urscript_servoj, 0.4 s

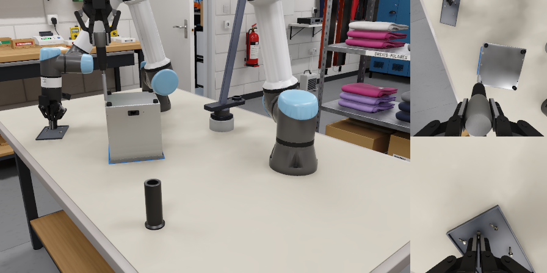R joints -15 15 129 149 88 -45, 544 -408 789, 10 1 -99, -49 87 -4, 3. L joints 32 13 69 82 91 106, 485 2 1154, 1 2 -100, -96 28 -1, 34. Camera 964 1124 1275, -58 -74 -35, -79 62 0
servoj([-0.2693, 0.2553, 2.2500, 2.5955, 1.5374, -0.7851]) # right
rq_move(247) # right
servoj([0.5584, 0.2198, 1.2070, 1.4319, 1.5886, 1.8499]) # left
rq_move(154) # left

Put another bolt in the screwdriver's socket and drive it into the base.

servoj([-0.2698, 0.2236, 2.2362, 2.5419, 1.5350, -0.7764]) # right
rq_move(246) # right
servoj([0.5584, 0.2162, 1.2143, 1.4367, 1.5890, 1.8498]) # left
rq_move(183) # left
